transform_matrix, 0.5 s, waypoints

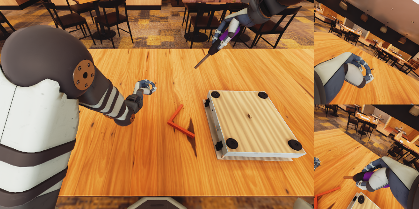R 585 -203 333, -10 40 -91, 99 9 -7, 25, tips 12 15 105, 17 52 106, 4 53 106, -10 46 103. L 569 9 160, 51 -84 -19, -85 -52 0, 0, tips 15 -33 90, 17 -43 92, 6 -37 57, -8 -35 51. Base. Head 0 50. Camera 132 -2 555, 64 0 -77, 0 -100 0
right matrix: -0.054 0.994 -0.098 0.585 0.913 0.089 0.398 -0.203 0.404 -0.068 -0.912 0.333; gripper: 0.025; thumb: 0.012 0.015 0.105; index: 0.017 0.052 0.106; middle: 0.004 0.053 0.106; ring: -0.010 0.046 0.103
left matrix: 0.097 -0.855 0.510 0.569 -0.164 -0.519 -0.839 0.009 0.982 -0.002 -0.190 0.160; gripper: 0.000; thumb: 0.015 -0.033 0.090; index: 0.017 -0.043 0.092; middle: 0.006 -0.037 0.057; ring: -0.008 -0.035 0.051
base: 0.000 0.000 0.000
head: -0.001 0.872

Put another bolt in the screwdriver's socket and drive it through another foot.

right matrix: -0.052 0.994 -0.099 0.585 0.914 0.087 0.397 -0.203 0.403 -0.070 -0.912 0.334; gripper: 0.010; thumb: 0.013 0.036 0.099; index: 0.017 0.040 0.101; middle: 0.004 0.045 0.102
left matrix: 0.097 -0.855 0.510 0.569 -0.163 -0.519 -0.839 0.009 0.982 -0.002 -0.190 0.160; thumb: 0.015 -0.036 0.088; index: 0.017 -0.040 0.090; middle: 0.005 -0.037 0.057
